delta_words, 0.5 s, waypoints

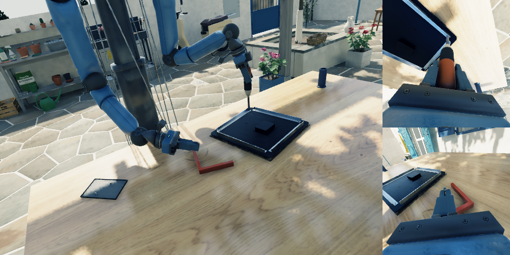R -64 506 752, 95 24 -18, -19 -1 -98, 2. L 212 392 1095, 30 95 -7, 31 -2 95, 39. Base. Camera 1342, -8 49 87, 99 16 0

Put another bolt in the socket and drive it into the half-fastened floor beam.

R right 0 open 2 L left 6 up 28 near 7 cw 1 close 9 B500500500
